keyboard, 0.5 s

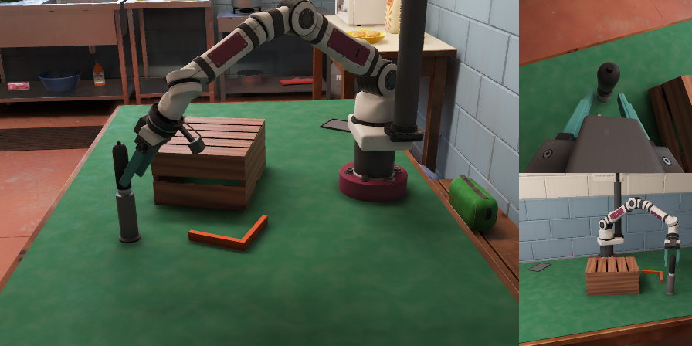R -270 464 1109, -52 83 22, 38 0 92, 46. Camera 1376, -1 39 92, 100 2 0

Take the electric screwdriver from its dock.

> a29 f18 w11
